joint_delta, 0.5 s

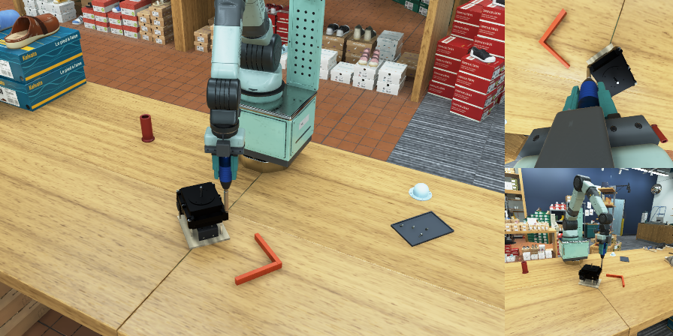R joints -11 29 8 113 -8 39 -1, 420 97 226, 0 -2 -100, 42 -91 2, 33. Camera 1320 669 973, -72 -40 -57, -48 88 0

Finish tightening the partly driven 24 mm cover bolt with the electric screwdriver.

R490493497496495515509467
